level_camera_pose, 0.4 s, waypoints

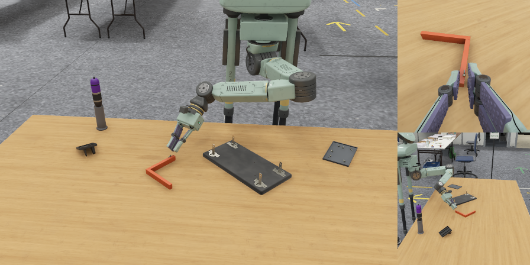R -97 734 1180, -50 62 -61, -79 -3 62, 13. Base. Camera 788, 0 50 87, 100 1 0
R476684545450562439421497562013 B500500500

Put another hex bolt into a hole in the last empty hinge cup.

R477686546439528426423500564013
